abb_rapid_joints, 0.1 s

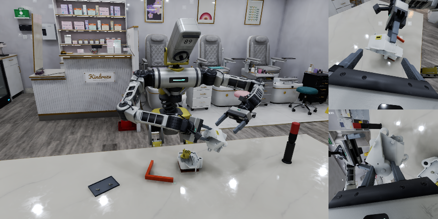R joints 67 24 -71 75 -53 63 6, 471 54 189, -24 87 -43, 30 -36 -88, 42. L joints 64 68 -71 110 -59 40 125, 462 152 215, 30 -81 -50, -95 -30 -8, 110. Torso joints 385. Base. Camera 1327 -342 645, -92 19 -34, 20 98 1
T_ROB_R: MoveAbsJ [66.7,23.6,-71.1,74.6,-53.5,63.0,6.3], vmax, fine, tool0;
T_ROB_R: g_MoveTo 42.4;
T_ROB_L: MoveAbsJ [64.4,68.3,-70.8,110.2,-59.0,40.2,125.1], vmax, fine, tool0;
T_ROB_L: g_MoveTo 110.0;
Set_torso [385.1];
Set_base [0.0,0.0,0.0];

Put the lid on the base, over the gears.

T_ROB_R: MoveAbsJ [66.8,23.7,-71.1,75.1,-54.1,62.8,5.4], vmax, fine, tool0;
T_ROB_R: g_MoveTo 32.6;
T_ROB_L: MoveAbsJ [64.7,68.6,-70.9,110.2,-59.3,40.7,125.5], vmax, fine, tool0;
